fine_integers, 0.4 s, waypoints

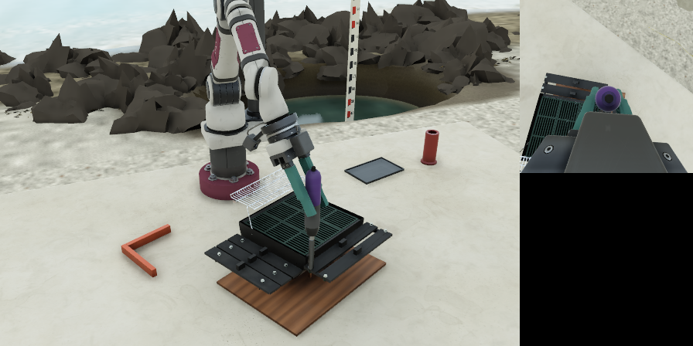R 539 40 237, 42 28 -86, 56 -83 1, 29. Camera 1349 -300 773, -85 24 -47, 29 96 -3
53866,3984,23672,-27721,-8492,-7576,2931

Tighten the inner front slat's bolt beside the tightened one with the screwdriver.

53939,3856,23876,-27658,-8436,-7463,39
